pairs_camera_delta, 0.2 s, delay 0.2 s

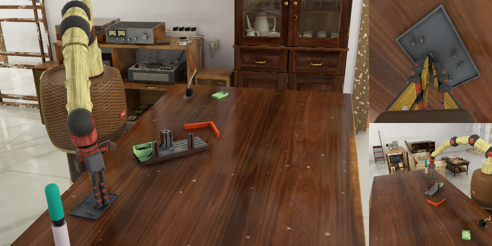R -273 250 1446, 14 91 39, -61 -23 76, 7. Base. Camera 809, -4 -92 -39

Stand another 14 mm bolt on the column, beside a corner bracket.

position x=-1 y=+0 z=+2 rotation rx=+1.1 ry=-0.4 rz=+0.7 grip=+1 | base forward=+0 left=+0 turn_left=+0.0
